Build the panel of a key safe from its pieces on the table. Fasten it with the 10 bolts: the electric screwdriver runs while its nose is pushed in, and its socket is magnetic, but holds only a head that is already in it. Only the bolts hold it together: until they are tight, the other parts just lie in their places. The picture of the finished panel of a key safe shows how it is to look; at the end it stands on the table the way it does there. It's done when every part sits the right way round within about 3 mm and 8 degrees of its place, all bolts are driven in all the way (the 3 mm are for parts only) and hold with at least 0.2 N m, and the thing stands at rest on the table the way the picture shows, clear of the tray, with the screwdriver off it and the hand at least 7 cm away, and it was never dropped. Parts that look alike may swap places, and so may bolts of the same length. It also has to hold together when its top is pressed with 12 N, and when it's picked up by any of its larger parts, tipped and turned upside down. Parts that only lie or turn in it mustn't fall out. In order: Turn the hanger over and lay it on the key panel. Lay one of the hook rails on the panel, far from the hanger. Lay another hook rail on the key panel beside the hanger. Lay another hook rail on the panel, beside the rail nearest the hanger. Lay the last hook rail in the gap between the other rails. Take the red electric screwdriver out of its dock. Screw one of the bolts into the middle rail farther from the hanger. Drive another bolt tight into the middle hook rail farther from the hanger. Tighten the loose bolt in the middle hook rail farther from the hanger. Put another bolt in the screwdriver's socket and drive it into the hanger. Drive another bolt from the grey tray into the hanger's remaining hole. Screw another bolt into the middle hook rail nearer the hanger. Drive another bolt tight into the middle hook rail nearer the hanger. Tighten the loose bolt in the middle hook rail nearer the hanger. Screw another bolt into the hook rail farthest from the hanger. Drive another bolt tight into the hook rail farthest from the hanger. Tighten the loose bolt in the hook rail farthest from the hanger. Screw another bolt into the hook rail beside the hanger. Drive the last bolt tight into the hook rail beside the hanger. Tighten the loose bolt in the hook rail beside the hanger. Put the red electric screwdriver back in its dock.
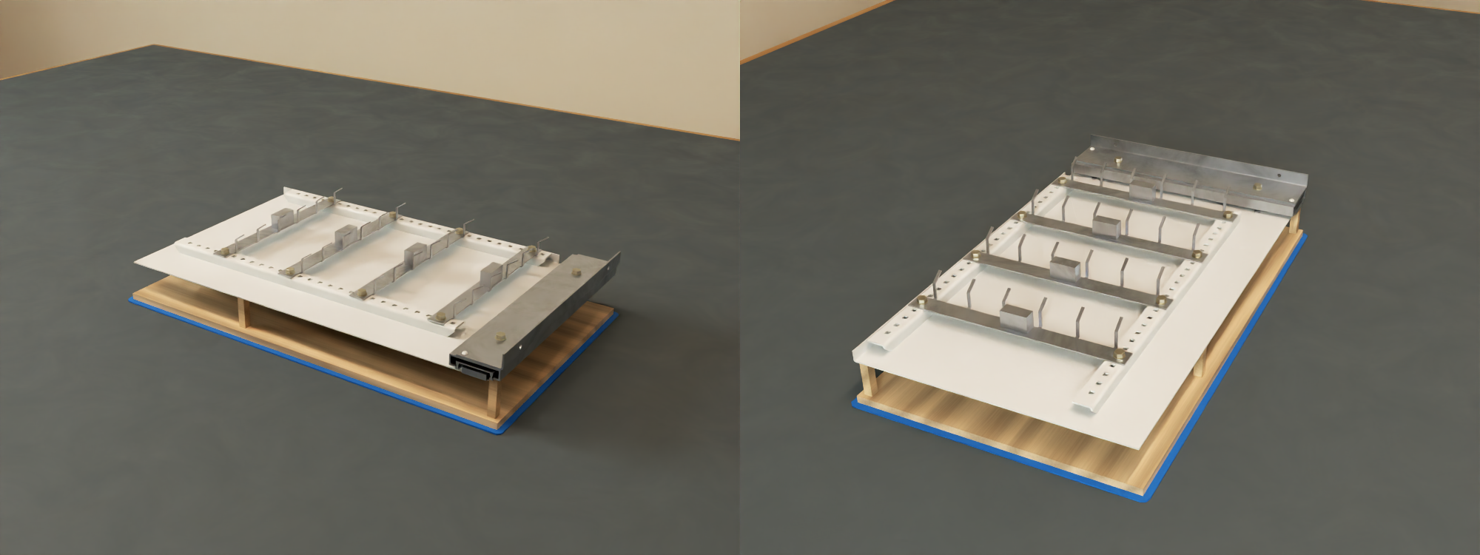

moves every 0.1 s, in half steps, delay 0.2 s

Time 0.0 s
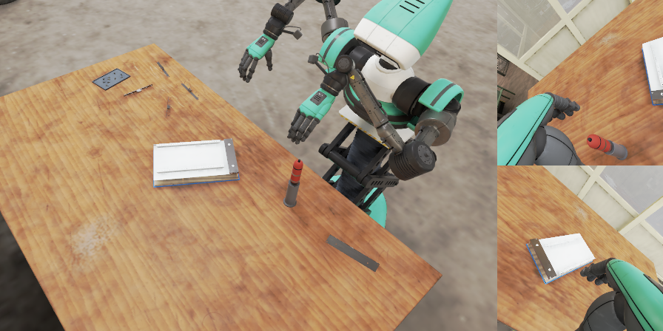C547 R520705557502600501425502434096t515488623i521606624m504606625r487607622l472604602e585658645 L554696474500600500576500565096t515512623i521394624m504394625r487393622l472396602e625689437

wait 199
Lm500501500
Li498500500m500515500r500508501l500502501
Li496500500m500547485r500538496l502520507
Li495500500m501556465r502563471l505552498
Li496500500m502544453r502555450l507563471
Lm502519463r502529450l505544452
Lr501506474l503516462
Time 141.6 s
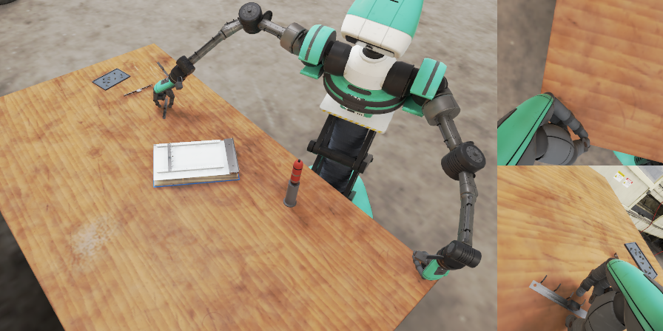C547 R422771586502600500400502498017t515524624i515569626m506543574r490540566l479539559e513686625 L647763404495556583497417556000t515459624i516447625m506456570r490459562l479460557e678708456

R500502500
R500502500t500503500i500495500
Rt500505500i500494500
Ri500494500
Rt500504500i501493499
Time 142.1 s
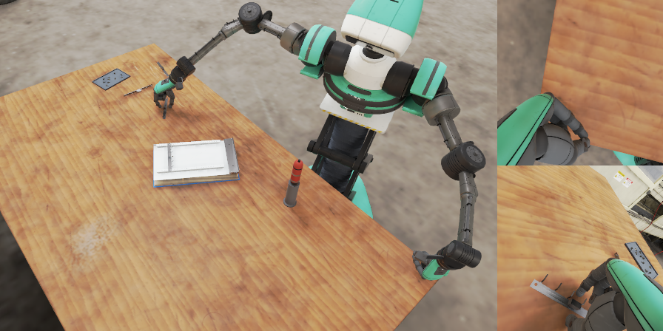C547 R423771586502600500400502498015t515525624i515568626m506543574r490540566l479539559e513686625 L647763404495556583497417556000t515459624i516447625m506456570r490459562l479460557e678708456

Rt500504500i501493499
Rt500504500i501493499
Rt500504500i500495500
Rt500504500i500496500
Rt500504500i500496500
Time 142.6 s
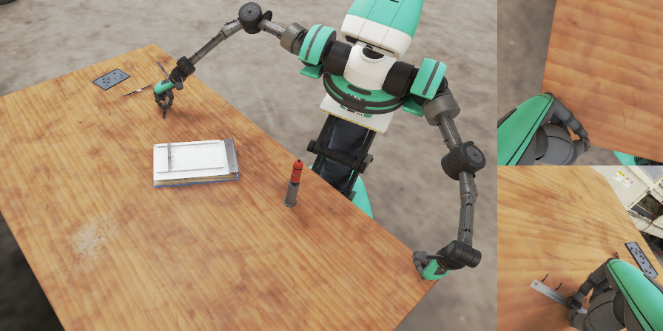C547 R423771586502600500400502498004t515532624i516558625m506543574r490540566l479539559e513686625 L647763404495556583497417556000t515459624i516447625m506456570r490459562l479460557e678708456

Rt500504500i501495500
Rt500504500i501495500
Rt500502499i501497499
Rt500506498i501493497m500500498r500501498l500500498
Rt500507497i501492496m500500497r500500497
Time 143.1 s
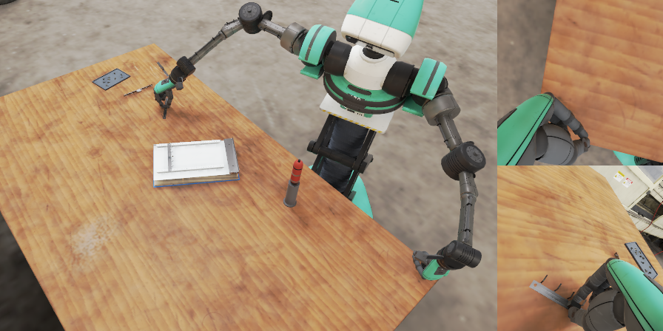C547 R423771586502600500400502498000t515535625i516555627m506543574r490540566l479539559e513686625 L647763404495556583497417556000t515459624i516447625m506456570r490459562l479460557e678708456

Ri501495497m500500497l500500497
Rt501508498m500500497r500500497
R500502500m500500497r500500497l501500497
Rm500500497
Rm500500497r500500497l500501498
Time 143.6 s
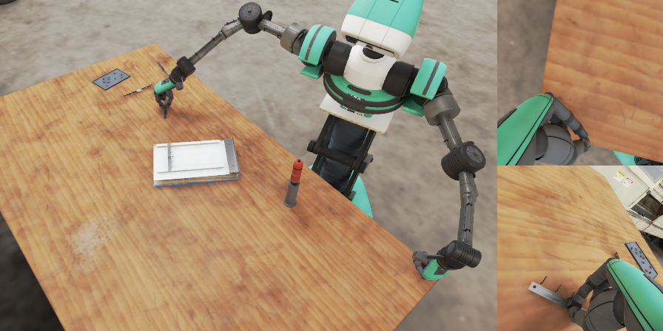C547 R423771586502600500400502498000t515536624i517555625m506543570r490540563l479539556e513686625 L647763404495556583497417556000t515459624i516447625m506456570r490459562l479460557e678708456

Rm500500497l500501498
Rr500501498
Rm500501498r500501498
Rl500501499
Rr500501499
hold
Rt502506498m500500499r499501499
hold
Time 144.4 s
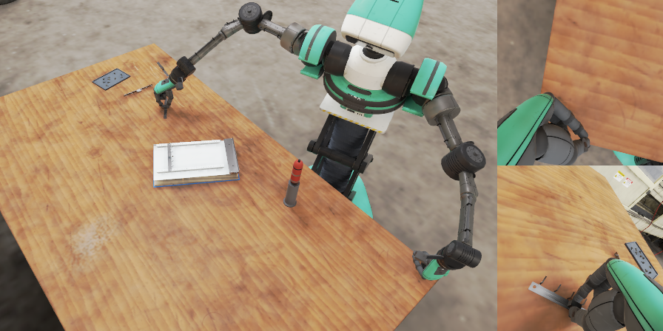C547 R423771586502600500400502498000t515536624i517554625m506544565r490541558l479541552e513686625 L647763404495556583497417556000t515459624i516447625m506456570r490459562l479460557e678708456

hold
hold
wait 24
R500498500
R500486500
R501470499500498500500
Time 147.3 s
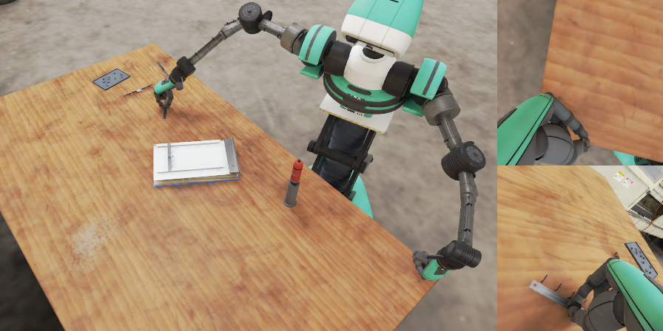C547 R423771586502600500400502498000t516536624i517554625m506544564r490542557l479541552e513686625 L647763404495556583497417556000t515459624i516447625m506456570r490459562l479460557e678708456

R514454492500488500500
R530448483500476500500
R540456476500466500500
R543468470500460500500
R548478469499458499500
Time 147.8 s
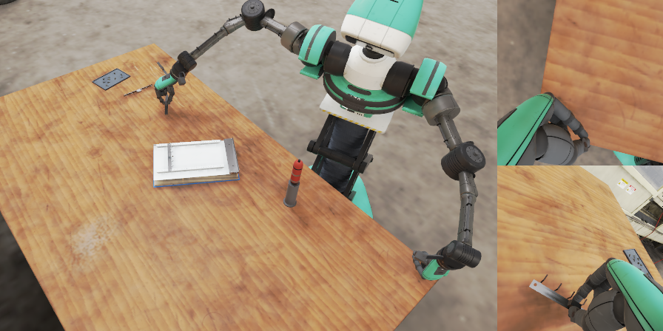C547 R425764584502600501401502490000t516536624i517555625m506544564r490542557l479541552e516683629 L647763404495556583497417556000t515459624i516447625m506456570r490459562l479460557e678708456

R548480469499458499500
R548480469499458499500
R548480469500458500500
R548482469500458500500
R549482468499458499500e518510516
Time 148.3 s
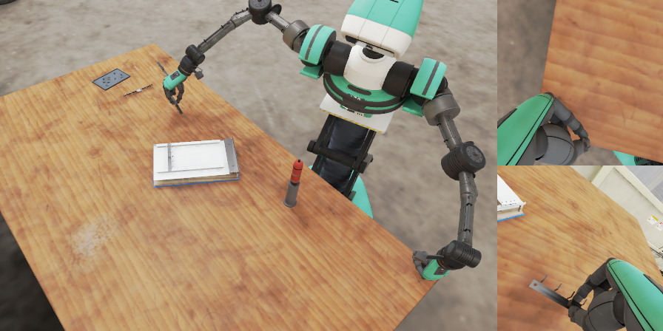C547 R437758576502600501410502456000t516536624i517555625m506544564r490542557l479541552e522679634 L647763404495556583497417556000t515459624i516447625m506456570r490459562l479460557e678708456

R548484466499458499500
R546484468499458499500i500494498
R545484469499458499500
R546484470499458499500
R545484469500460500500
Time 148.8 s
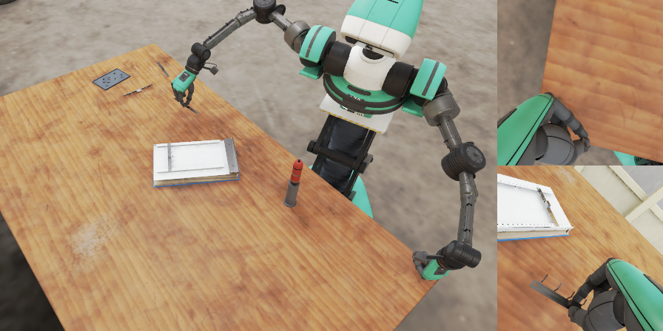C547 R449753568501600502432502427000t516536624i517555625m506544564r490542557l479541552e527681638 L647763404495556583497417556000t515459624i516447625m506456570r490459562l479460557e679708456

R544484468500460500500
R541486467501458499500
R539488469500458497500
R538490470499458499500
R536490472499458499500
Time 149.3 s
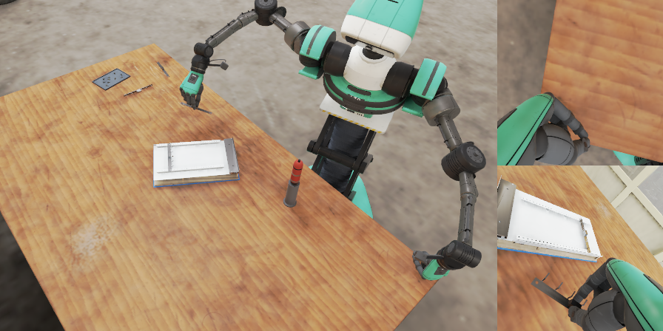C547 R461749560500600502463502407000t516536624i516555625m506544564r490542557l479541552e527684639 L647763404495556583497417556000t515459624i516447625m506456570r490459562l479460557e679708456

R535492470500458500500
R531492469500460500500
R529494467500460500500
R528494466501460499500
R527496464500458497500
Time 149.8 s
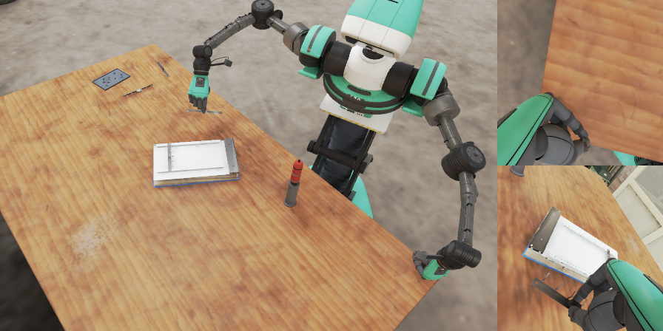C547 R469747554500600502495502400000t516536624i516555625m506544564r490542557l479541552e524687637 L647763404495556583497417556000t515459624i516447625m506456570r490459562l479460557e679708456

R524496464499458499500
R522498465500458500500
R522498465500460500500
R521498464500460500500i501493498
R518500467500460500500
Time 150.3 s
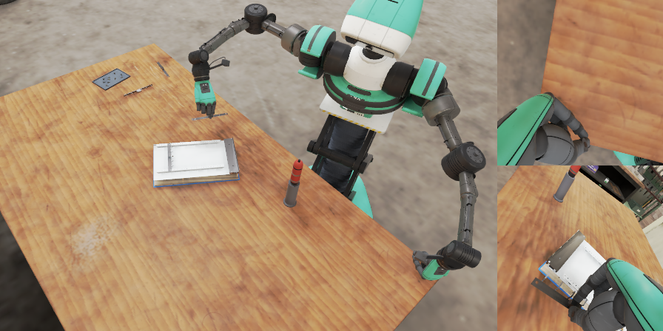C547 R476746544499600502534502406000t516536624i516555625m506544564r490542557l479541552e516689630 L647763404495556583497417556000t515459624i516447625m506456570r490459562l479460557e679708456

R515500467500458500500
R514502468500458500500
R512502466500458500500
R511504465501460499500
R510506464501460499500t500506499
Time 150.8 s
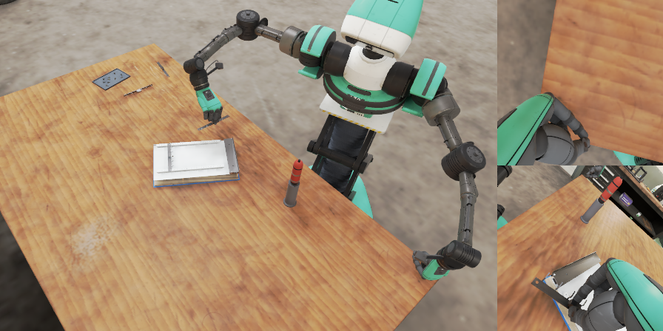C547 R480746535499600501565502424000t516536624i516555626m506544564r490542557l479541552e509691619 L647763404495556583497417556000t515459624i516447625m506456570r490459562l479460557e679708456

R510506464500458500500
R510506464500458500500
R510506464500460500500t501506498
R508506465500460500500e482502437
R507506466500458500500
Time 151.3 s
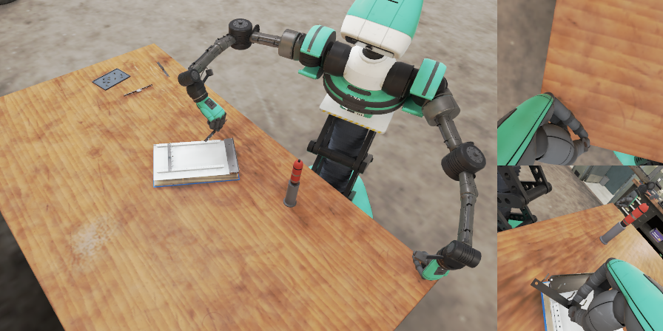C547 R482748527499600501586501450000t516536624i516555626m506544564r490542557l479541552e502694605 L647763404495556583497417556000t515459624i516447625m506456570r490459562l479460557e679708456

R505504465500458503500
R508508465501460501500
R507506463500460500500
R507504466500460500500
R505504473500466500500
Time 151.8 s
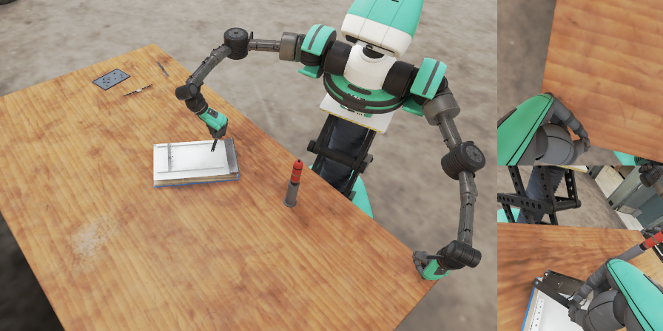C547 R484749518498600500599502487000t516536624i516555626m506544564r490542557l479541552e498695589 L647764404495556583497417556000t515459624i516447625m506456570r490459562l479460557e678708456

R504502480500476500500t500506498
R502500490
hold
hold
hold
